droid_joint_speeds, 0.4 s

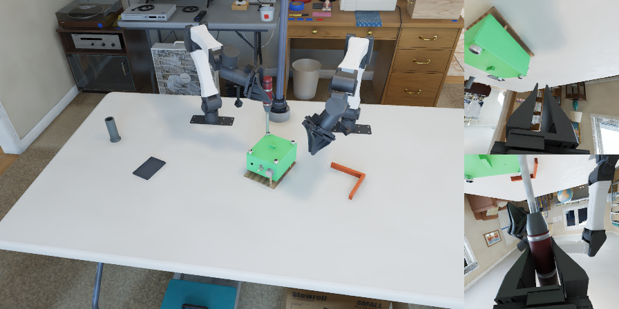R joints 36 -26 123 10 51 -12, 279 -15 264, 22 95 -24, -97 22 -1, 33. L joints 14 8 92 49 62 -38, 435 147 163, 33 -56 -76, 87 50 0, 14. Camera 1448 96 979, -75 -17 -64, -18 98 -5

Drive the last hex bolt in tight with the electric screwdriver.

[0.00, 0.04, 0.00, -0.01, 0.00, 0.00, 0.69, 0.00, 0.00, 0.00, 0.00, 0.00, 0.00, 0.81]
